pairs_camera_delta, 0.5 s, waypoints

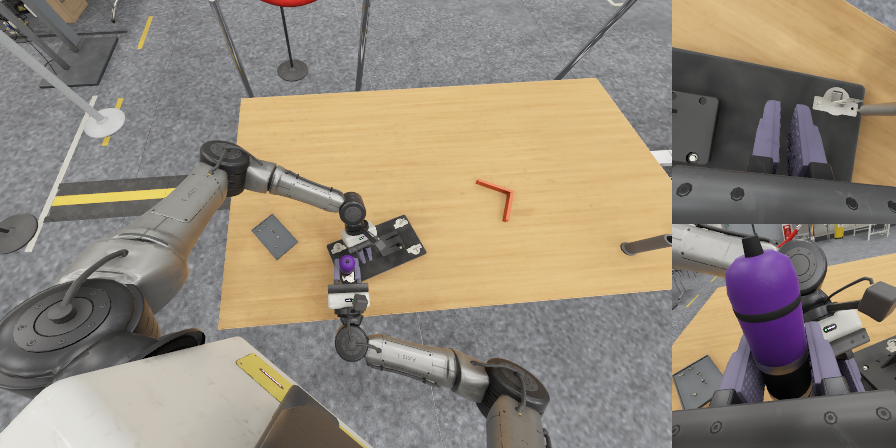R 26 102 566, -4 -94 34, 100 -4 1, 36. L 89 99 701, 27 83 50, -91 38 -14, 11. Base. Head 34 68. Camera 1516, 0 -37 -93

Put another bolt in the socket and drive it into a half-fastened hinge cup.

R: position x=+0 y=+2 z=+6 rotation rx=-0.1 ry=+0.0 rz=+0.0 grip=-35 | L: position x=-1 y=+14 z=+32 rotation rx=+0.2 ry=+0.0 rz=+1.3 | base forward=+0 left=+0 turn_left=+0.0
